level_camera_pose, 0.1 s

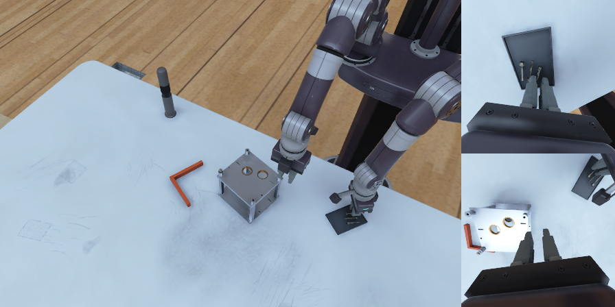R 159 890 556, 1 100 0, 85 -1 -53, 22. L 405 1072 534, 11 99 1, -5 -1 100, 11. Base. Camera 1863, 0 81 58, 100 0 0
R540723389501600500585499447022 L601768384511599501495499600011 B500500500

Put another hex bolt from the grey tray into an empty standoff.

L601769384511599501495499600011
